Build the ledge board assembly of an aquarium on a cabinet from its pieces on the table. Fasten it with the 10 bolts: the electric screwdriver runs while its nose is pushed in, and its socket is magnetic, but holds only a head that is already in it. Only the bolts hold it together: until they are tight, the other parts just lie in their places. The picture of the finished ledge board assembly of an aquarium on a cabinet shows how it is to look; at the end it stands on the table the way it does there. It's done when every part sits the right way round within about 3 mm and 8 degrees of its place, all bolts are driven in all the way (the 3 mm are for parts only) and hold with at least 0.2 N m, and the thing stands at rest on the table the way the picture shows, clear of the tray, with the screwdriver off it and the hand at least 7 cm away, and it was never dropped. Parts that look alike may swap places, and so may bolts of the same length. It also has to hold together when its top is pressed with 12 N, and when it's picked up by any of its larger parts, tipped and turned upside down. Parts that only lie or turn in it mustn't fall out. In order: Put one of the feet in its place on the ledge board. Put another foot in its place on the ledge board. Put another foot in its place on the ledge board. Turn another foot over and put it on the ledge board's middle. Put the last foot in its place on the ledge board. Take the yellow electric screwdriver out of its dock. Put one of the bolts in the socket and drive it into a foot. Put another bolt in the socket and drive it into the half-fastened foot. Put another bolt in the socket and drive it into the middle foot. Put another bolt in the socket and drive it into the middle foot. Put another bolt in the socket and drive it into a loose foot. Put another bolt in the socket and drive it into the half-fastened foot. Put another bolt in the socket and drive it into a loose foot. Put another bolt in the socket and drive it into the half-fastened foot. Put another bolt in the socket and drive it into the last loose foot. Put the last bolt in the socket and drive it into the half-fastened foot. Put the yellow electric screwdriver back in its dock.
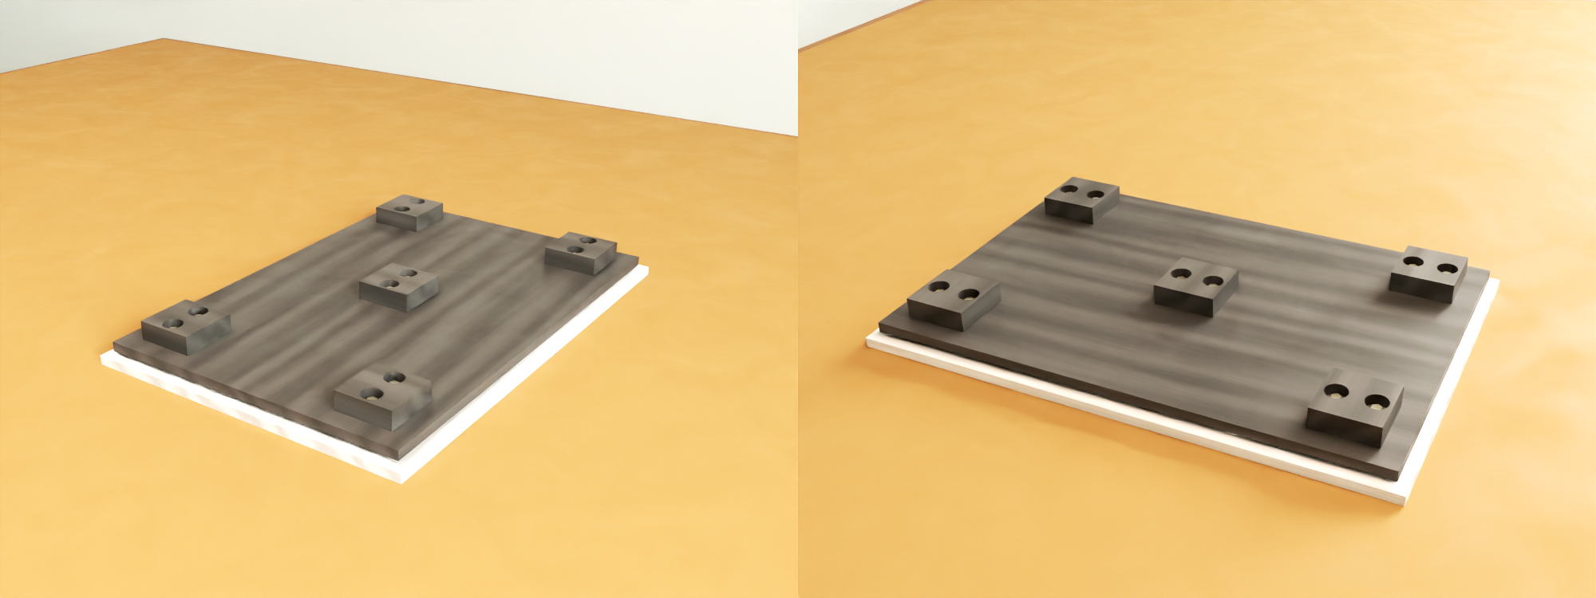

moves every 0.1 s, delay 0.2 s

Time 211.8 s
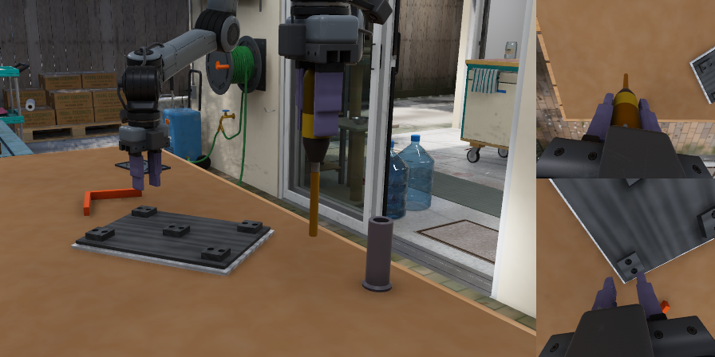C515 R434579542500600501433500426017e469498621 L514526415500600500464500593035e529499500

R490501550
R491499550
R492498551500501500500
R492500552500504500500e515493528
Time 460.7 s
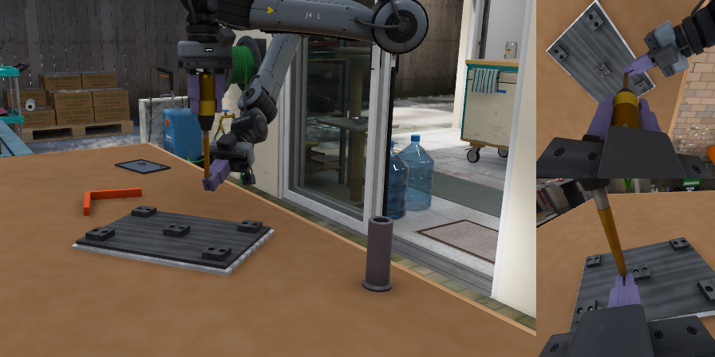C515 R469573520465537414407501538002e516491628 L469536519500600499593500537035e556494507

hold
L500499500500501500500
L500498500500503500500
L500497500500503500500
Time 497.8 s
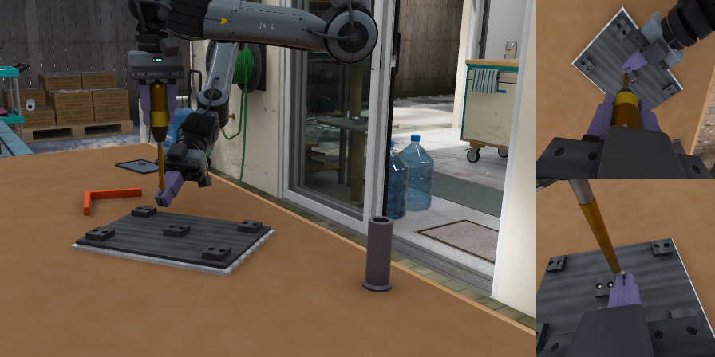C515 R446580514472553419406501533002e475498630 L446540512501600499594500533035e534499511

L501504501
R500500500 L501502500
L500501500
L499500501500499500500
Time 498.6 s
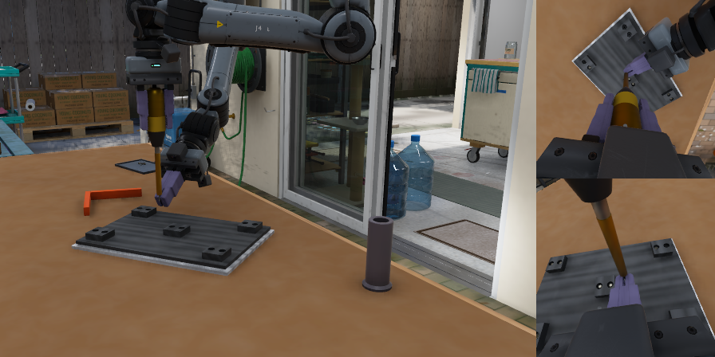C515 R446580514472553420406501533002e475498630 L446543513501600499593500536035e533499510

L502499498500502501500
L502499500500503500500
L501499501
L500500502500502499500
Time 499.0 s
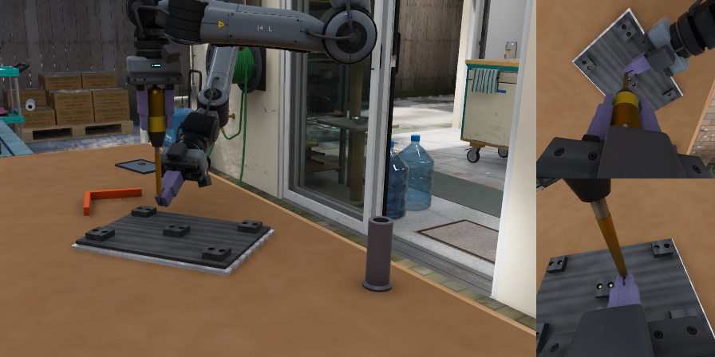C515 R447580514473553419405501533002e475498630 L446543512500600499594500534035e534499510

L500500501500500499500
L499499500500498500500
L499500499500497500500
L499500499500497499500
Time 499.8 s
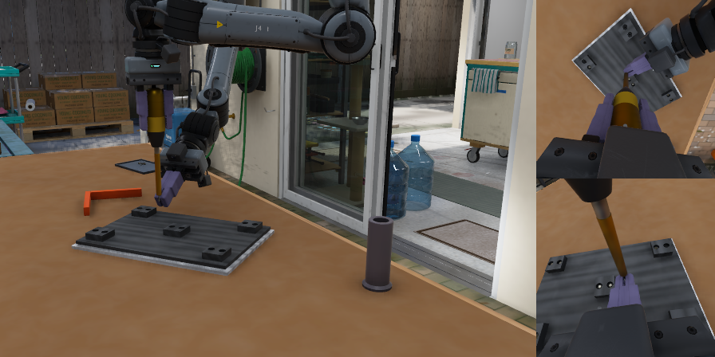C515 R446580514473553420405501533002e475498630 L446543512501600499592499539035e534499510

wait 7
L500500500
hold
hold
hold
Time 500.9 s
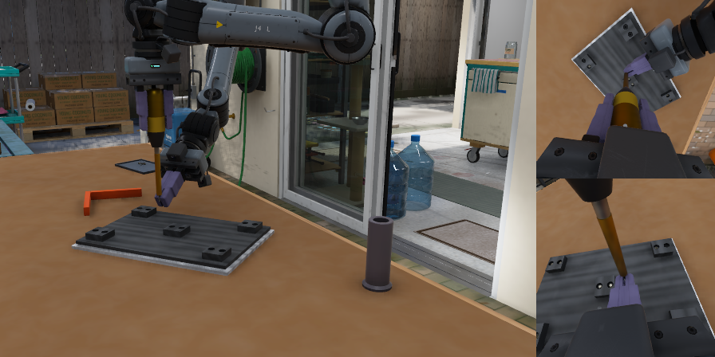C515 R446580514473553420406501533002e475498630 L446543512501600499592499539035e534499510

hold
hold
hold
hold
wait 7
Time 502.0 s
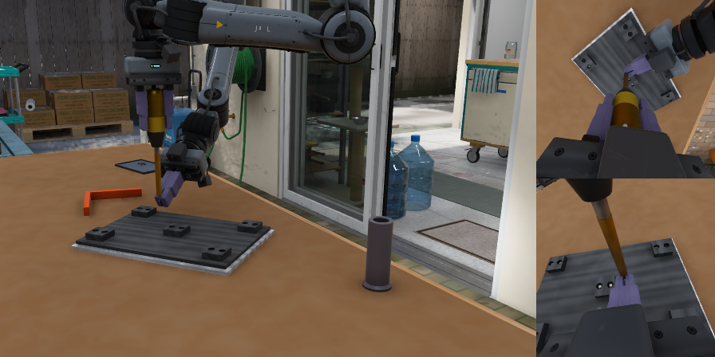C515 R446580514473553420406501533002e475498630 L446543512501600499592499539035e534499510

hold
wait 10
R500500500500500500515 L501500500
R500500500500500500512
hold
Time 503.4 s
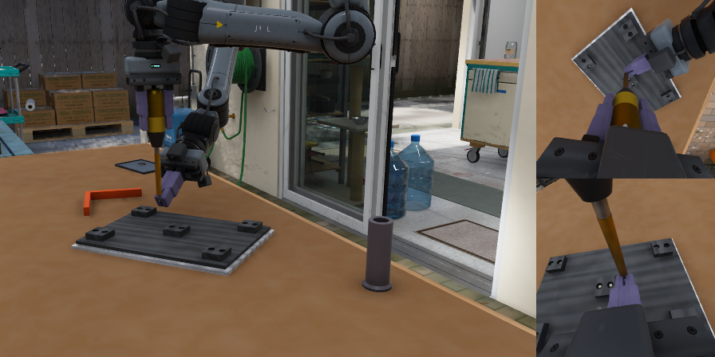C515 R446580514473553420405501533002e475498630 L446543512501600499592500539035e534499510

hold
L499499500
hold
R500500502
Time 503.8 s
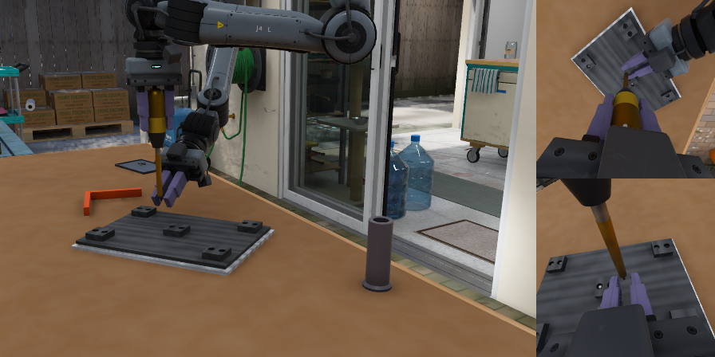C515 R446580514473553420405501533014e475498630 L446543512501600499592499539035e534499509

R502498508500501498500
R500496515501503496495 L499499499
R486496522504508490500e496495519 L496499494
R470496523506513485500 L490500488
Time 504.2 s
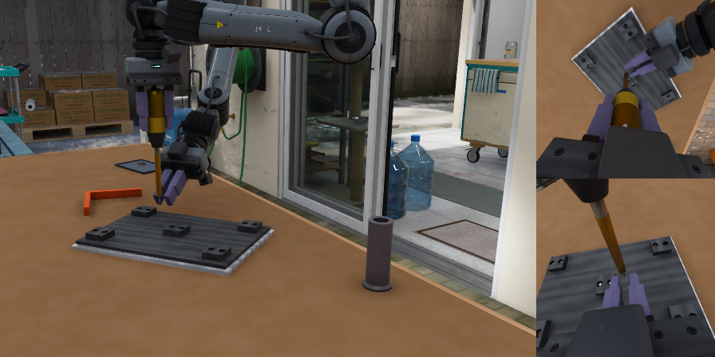C515 R447579517472554421406503535007e475497634 L446543512501600499592499539035e534499510

R458498517506516483500 L477502488
R454502512507518481500 L466505491
R452504510507518481500 L457507494
R451503509507518481500 L454508496
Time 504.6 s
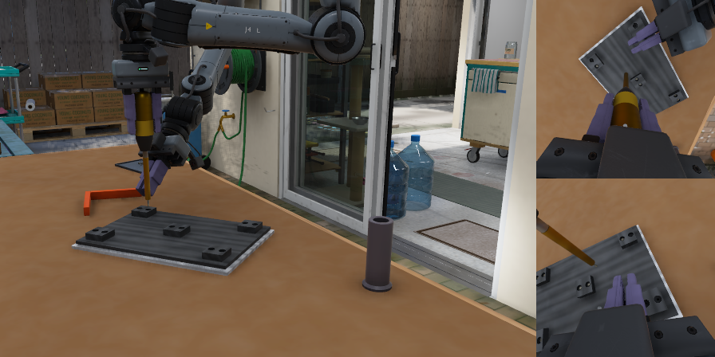C515 R430579526471569433421522557007e472496637 L437545508501600499592499539035e525499508

R451503511507518481500 L457508497
R451502511507518482500 L463508496
R451502511508519482500 L476509497
R451500510507520483500 L488509499
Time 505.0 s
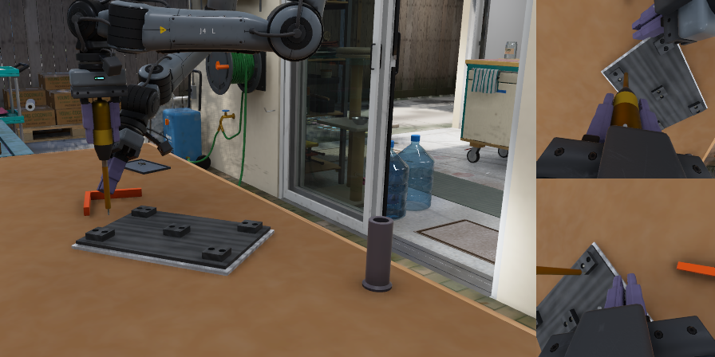C515 R408581531476582449448534578007e464496629 L418549506501600499592499539035e506497504

R451499511506520485500 L496505500
R451500513507521487500
R451500515507523488500 L500499500
R458500519507525489500
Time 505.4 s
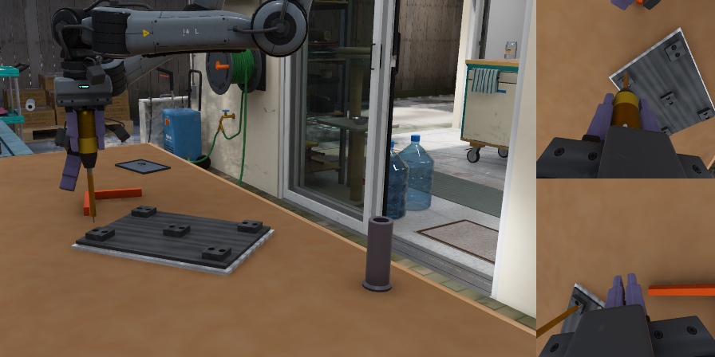C515 R384581538484593466489533594007e453494615 L415552506501600499592500539035e503496502

R473499530506526490500
R487499541506527491500e500501506
R503501548505526492500
R512501548504525494500
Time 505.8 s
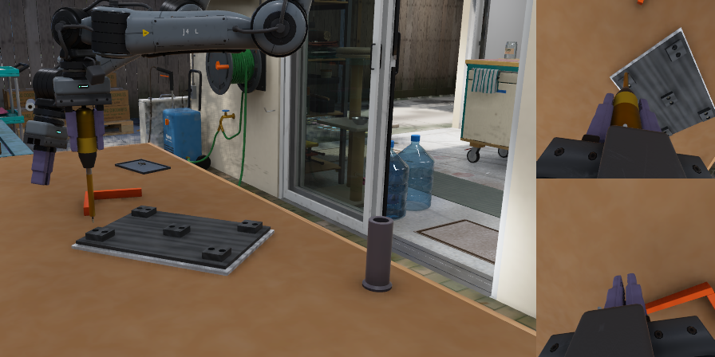C515 R374581553487597480532523592007e447492610 L415552506501600499592499539035e503496502

R519503548503524495500
R519503548501523496500
R517501549500523497500
R515500549500524498500
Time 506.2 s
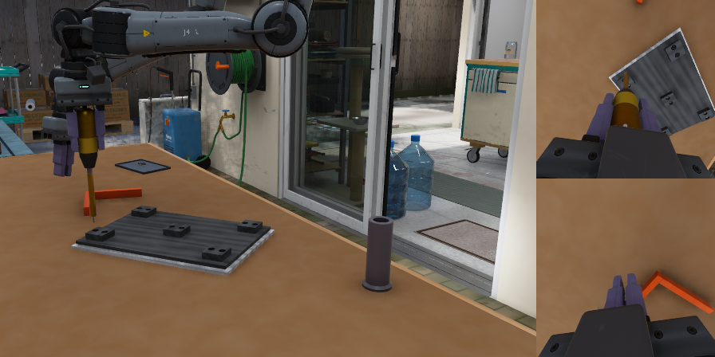C515 R382581574489599487565517574007e461497619 L415552506501600499592499539035e504496502

R514501547500524498500
R514501546499523498500
R514499547499523499500e529501509
R514497548499524499500
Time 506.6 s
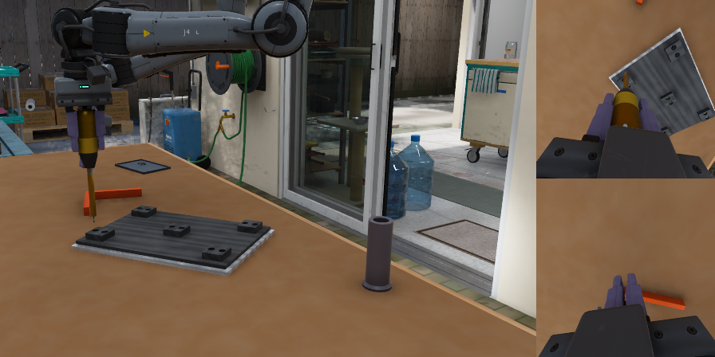C515 R389581596488599490588516545007e476499624 L415552506501600499592499539035e504496502

R515499547498524498500
R515501545497523498500
R515501546497523499500
R515500548496523499500e514500491
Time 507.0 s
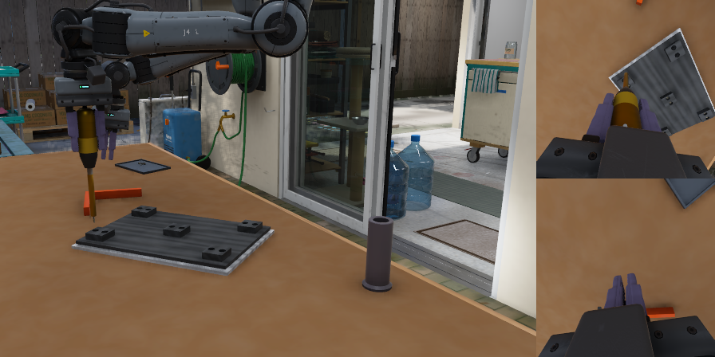C515 R396581617487599491598514510007e487499623 L415552506501600499592499539035e504496502

R516500547495523498500
R515500547495523498500
R514500546494523499500
R513500546493523500500
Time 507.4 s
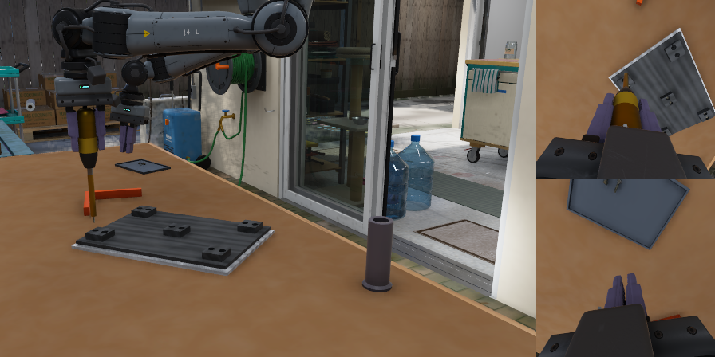C515 R403581635486598489597512478007e490499617 L415552506501600499592500539035e504496502

R512499547493524499500
R512500545493524499500e480500501
R511512537493523499500
R510523528493521499500
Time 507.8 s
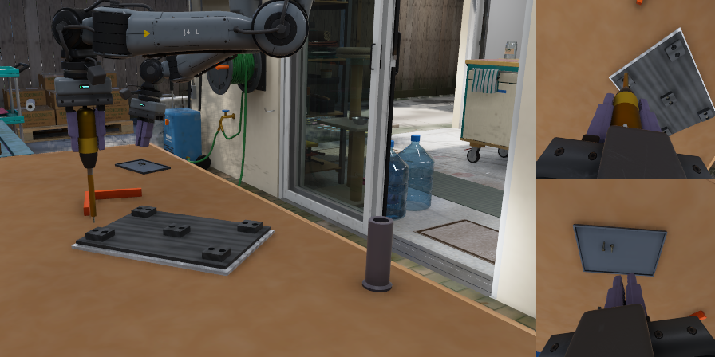C515 R409582658480597483580506440007e482499613 L415552506501600499592500539035e504496502

R505524514495515499500
R501518504498508499500
R500509499500504499500
R500502500
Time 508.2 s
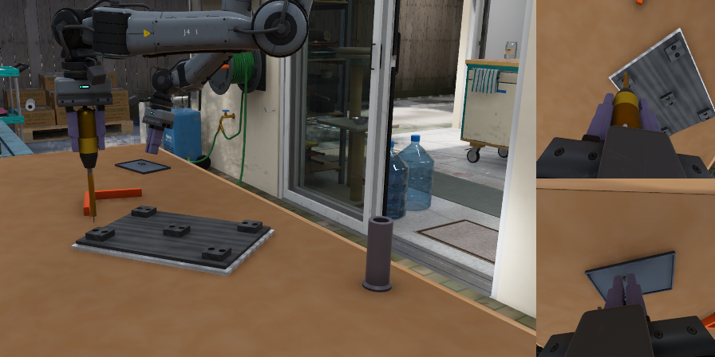C515 R411591663478596480566500425007e478499618 L415552506501600499592500539035e504496502

R500500500500500500500
hold
hold
R499500500
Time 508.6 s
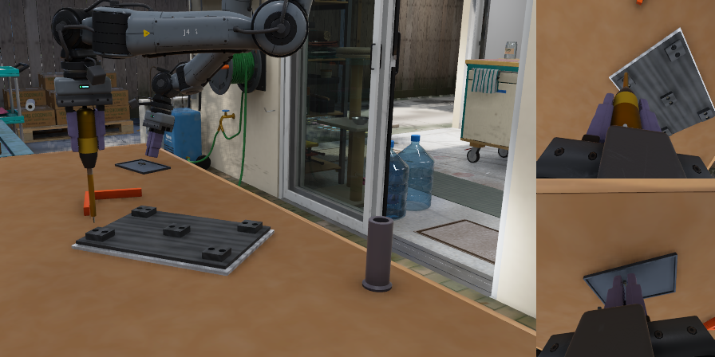C515 R411591663478596481566500425007e478499618 L415552506501600499592500539035e504496502

hold
hold
hold
hold
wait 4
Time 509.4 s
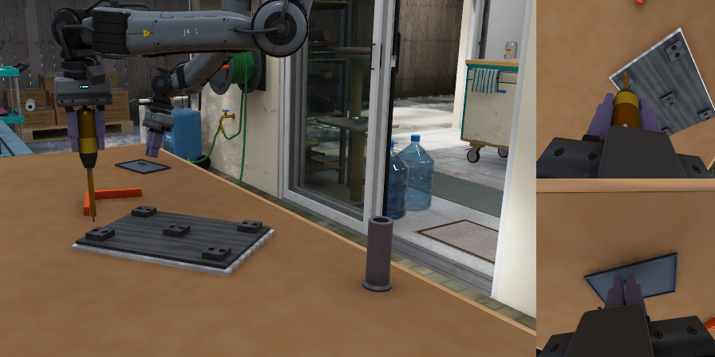C515 R411591663478596481566500425007e478499618 L415552506501600499592500539035e504496502

hold
hold
hold
hold
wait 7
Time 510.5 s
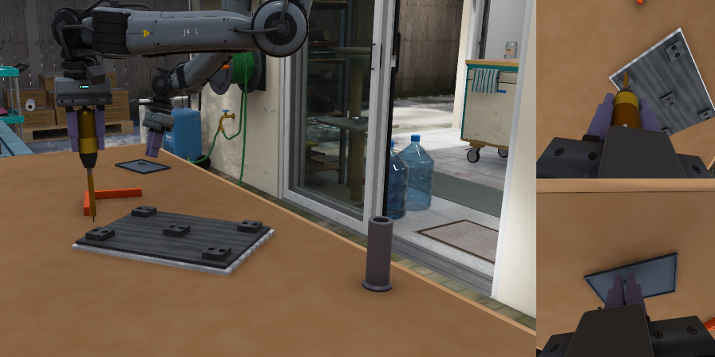C515 R411591663478596481566500425007e478499618 L415552506501600499592500539035e504496502

hold
hold
hold
hold
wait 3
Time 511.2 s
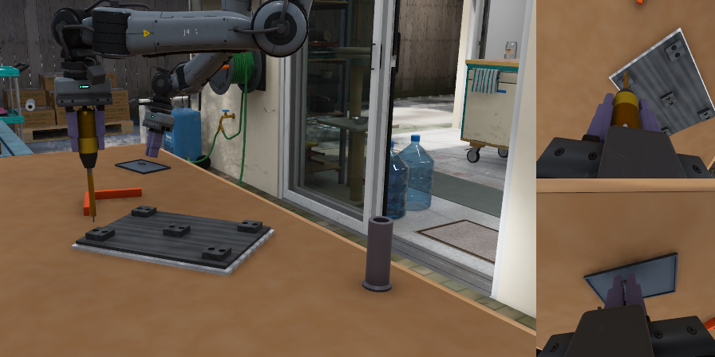C515 R411591663478596481566500425007e478499618 L415552506501600499592500539035e504496502

hold
hold
hold
hold
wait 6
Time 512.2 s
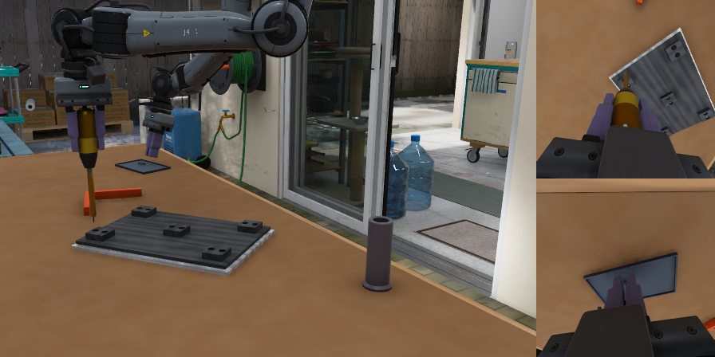C515 R411591663478596481566500425007e478499618 L415552506501600499592500539035e504496502

hold
hold
hold
hold
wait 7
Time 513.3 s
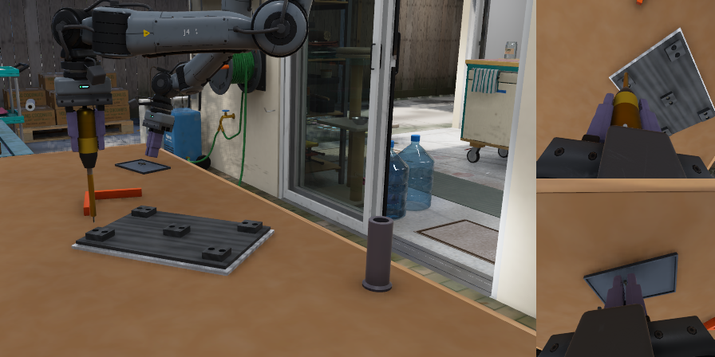C515 R411591663478596481566500425007e478499618 L415552506501600499592500539035e504496502

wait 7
R500500500500500500514
R500500499500497500500 L501500497
R500500499501491500500 L504501492
R499500498501484500500 L506502488
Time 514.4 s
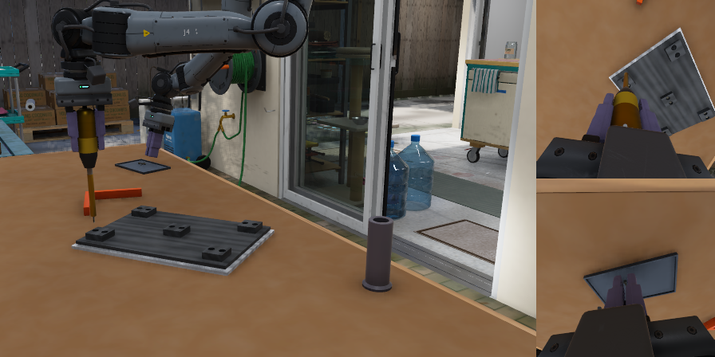C515 R411591662479596480569500427007e478499618 L415552505501600499592500539035e504496502

R499500498501477500500 L506503486
R499501498502472500500 L504504489
R499501497502470500500 L501505494
R500501497502469500500 L501505498
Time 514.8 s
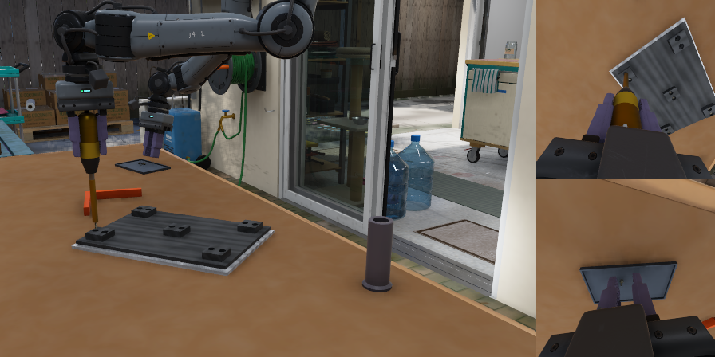C515 R411591662486596477588502452021e477499625 L417554500501600499592500539035e506497501

R500500498502469500500 L500502500
R499500498502469500500 L500500501
R498500498502469500500
R499500498502469500500e493494521
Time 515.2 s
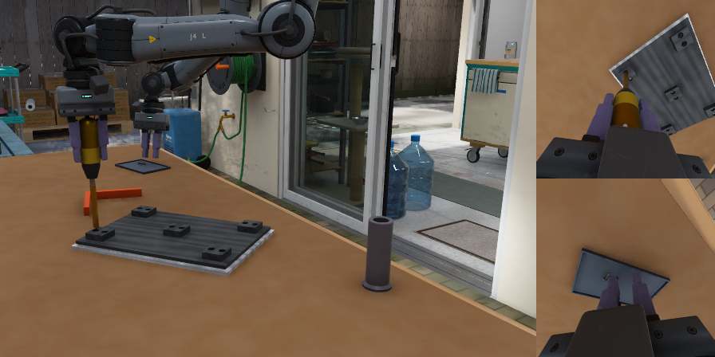C515 R411592661499597476600502505021e475497634 L417555500501600499592500539035e506497500

R500501498502469500500 L499499500
R500501499502470499500 L500499499
R499500498502471500500 L501500498
R496500496502478500500 L501500499
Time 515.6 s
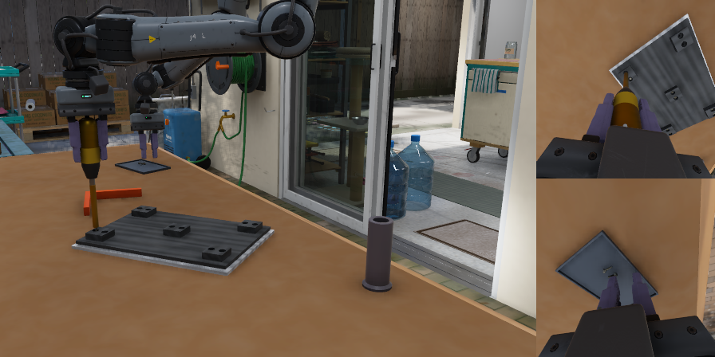C515 R410592660509598482587501550021e472494642 L417555500501600499592500539035e506497500

R492503492501488500500 L501500501
R491505492500495500500 L500500502
R495506495 L498500503
R498507499 L498500502
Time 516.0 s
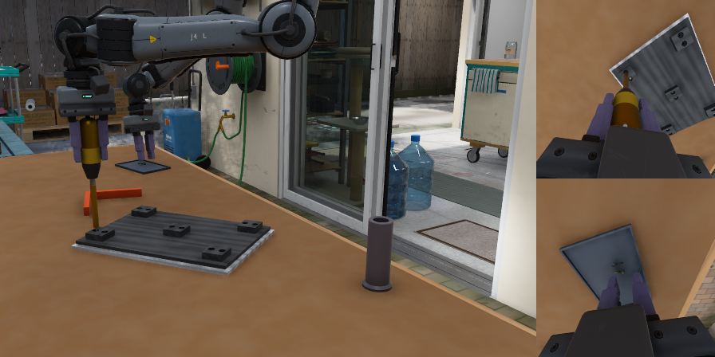C515 R408594657512598485577500564021e468493644 L417555500501600499592500539035e506497500

R499507500 L498500499
R499504500 L500500497
R500502499 L502500498
L502500499
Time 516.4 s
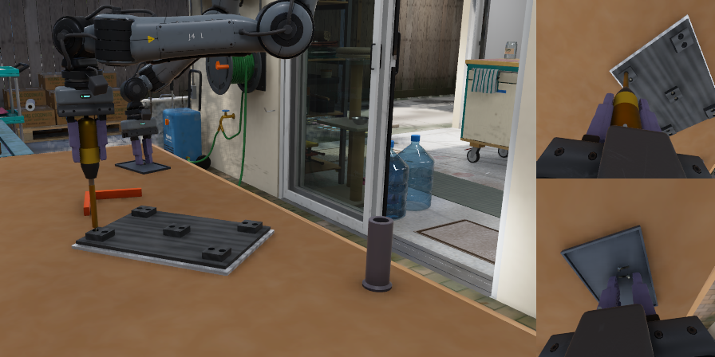C515 R407596657512598485577500564021e467493645 L417556500501600499592499539035e506497500

R500500500500500500488 L499500500
L499500501
hold
hold
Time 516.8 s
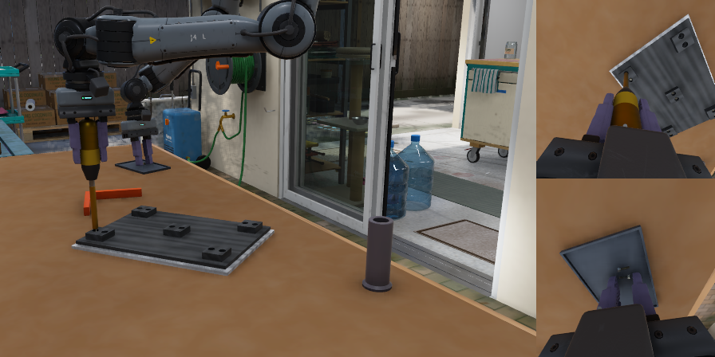C515 R407596657512598485577500564021e467493645 L417556500501600499592500539035e506497500

hold
hold
hold
R500500500500500500494
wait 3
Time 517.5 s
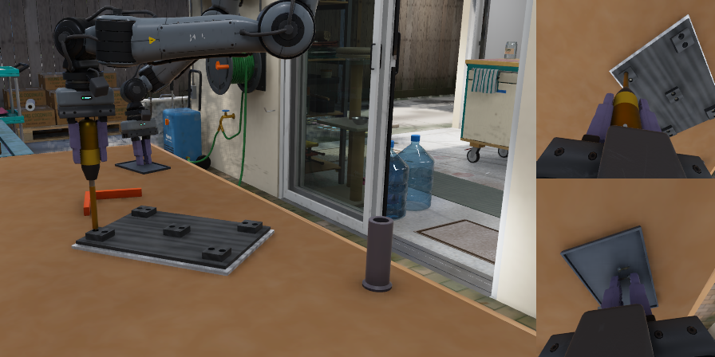C515 R407596657512598485577500564015e467493645 L417556500501600499592500539035e506497500

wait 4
R500500499
R500499499
R501497499
R502498498
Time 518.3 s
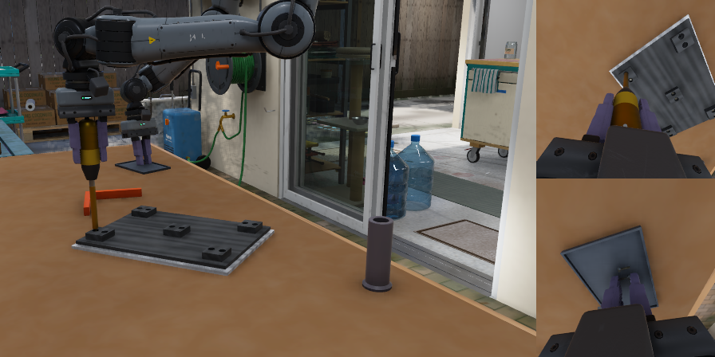C515 R407596657512598485577500564015e467493644 L417556500501600499592500539035e506497500

R503500496
R503501497
R502503499500500500514
R500503500500500500506
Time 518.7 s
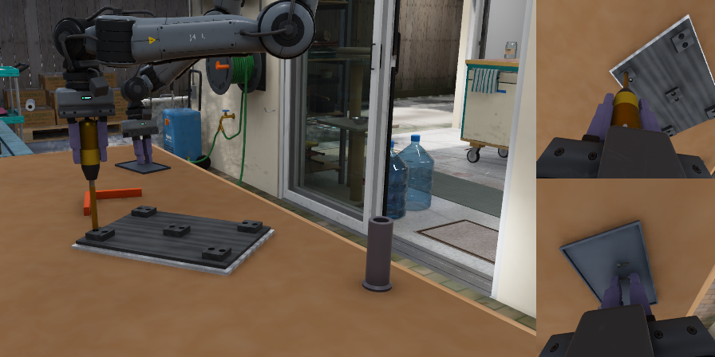C515 R408596656512598485577500564015e469493644 L417556500501600499592500539035e506497500

hold
hold
hold
R500500499
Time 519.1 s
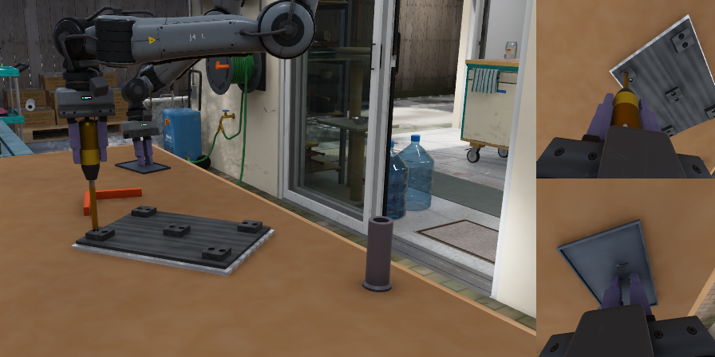C515 R408596656512598485577500564021e468493644 L417556500501600499592500539035e506497500

hold
hold
hold
hold
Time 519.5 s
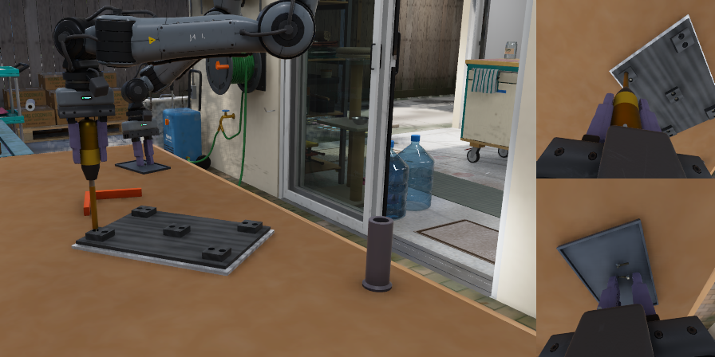C515 R408596656512598485577500564021e468493644 L417556500501600499592500539035e506497500

hold
hold
hold
hold
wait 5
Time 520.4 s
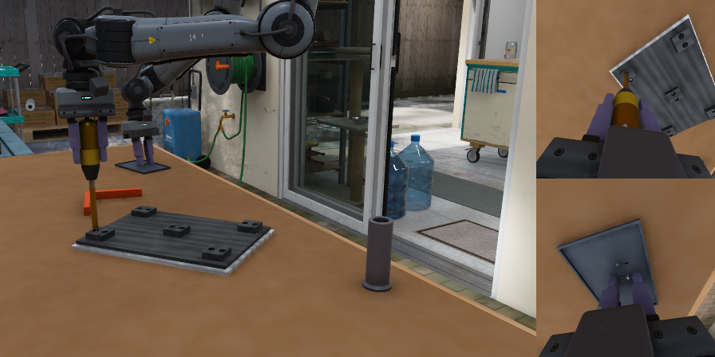C515 R408596656512598485577500564021e468493644 L417556500501600499592500539035e506497500

hold
hold
hold
hold
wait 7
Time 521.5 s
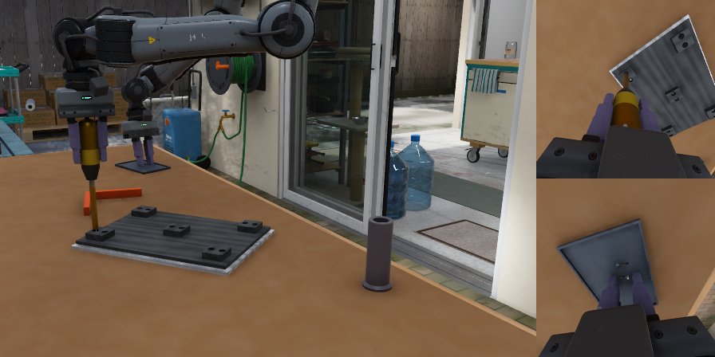C515 R408596656512598485577500564021e468493644 L417556500501600499592500539035e506497500

R500499500
R500496500500504500500 L500500499
R501492500501510501487 L500502499
R502488501501518501500 L500503499
R502487503500524501500 L501503500
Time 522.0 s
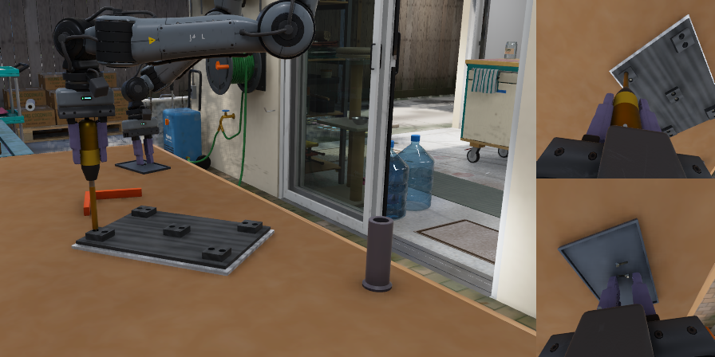C515 R408594656510598485581500558021e471494642 L417556500501600499592500539035e506497500

R501490504500528502500 L501503501
R503494505500530502500 L501503501
R504495506500531501500 L501505501
R504495507499531501500 L501506501
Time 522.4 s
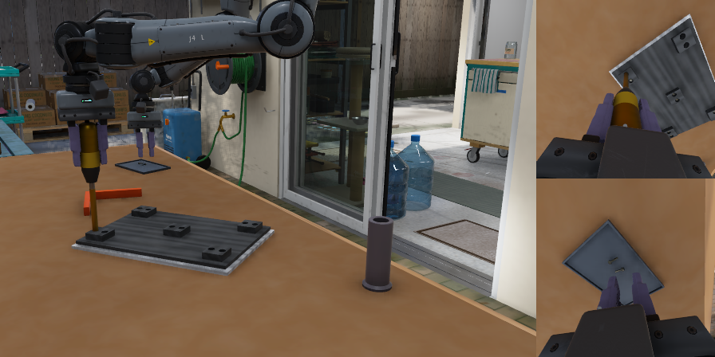C515 R410589658500598482599503514010e477497635 L417557500501600499592500539035e506497499

R503495506498531502500 L501505501
R503496505497531502500e507503481 L502505500
R503497505497530501500
R503498506496530501500 L502505501
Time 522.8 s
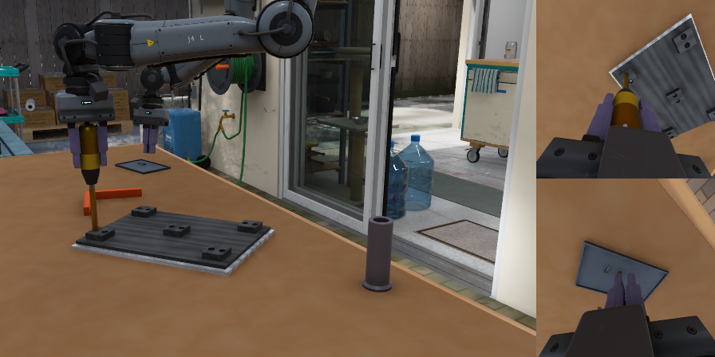C515 R411588660490598481596504472007e480499626 L417558500501600499592500539035e506497499

R503502504495529501500
R501507503495527501500
R500509502496521500500
R499508501498514500500
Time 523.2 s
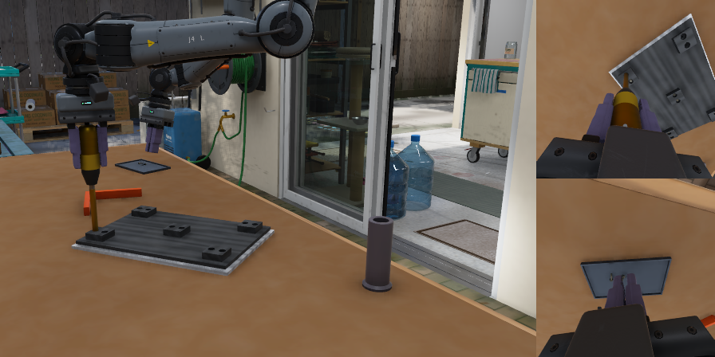C515 R412589662480596481574502433007e479499618 L417558500501600499592500539035e506497499

R500505501499507500500 L502505501
hold
L503505501
hold
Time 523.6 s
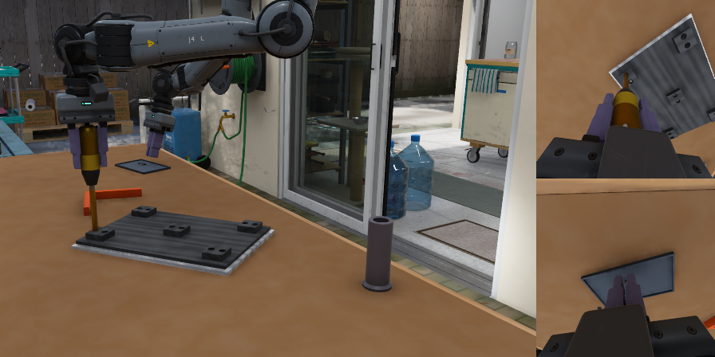C515 R412591662478596481564500423007e478499616 L417558500501600499592500539035e506497499

hold
L502505501
L502506501
hold
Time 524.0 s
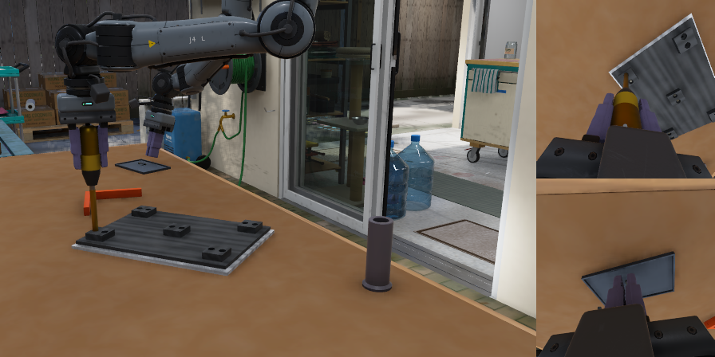C515 R412591662478596481565500424007e479499616 L417559500500600499592500539035e506497499

hold
L502507501
hold
hold
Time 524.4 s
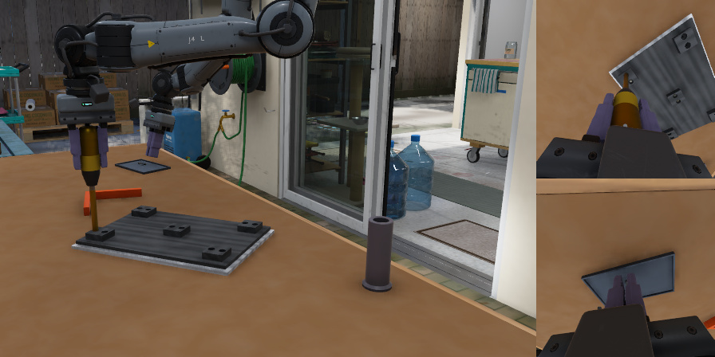C515 R412591662478596481565500424007e479499616 L417559500501600499592500539035e506497499

L503506500
hold
hold
L502506501
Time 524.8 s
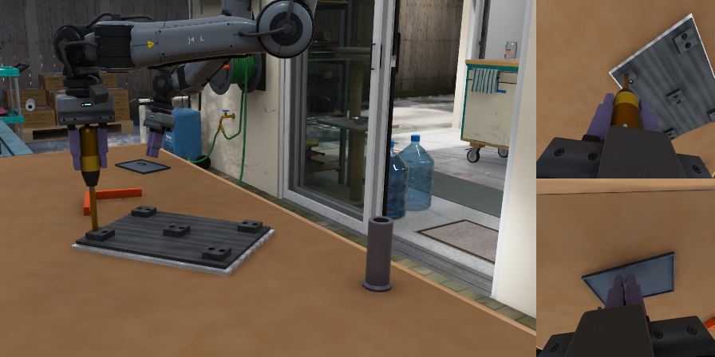C515 R412591662478596481565500424007e479499616 L417559500501600499592500539035e506497499

hold
L502507500
hold
hold
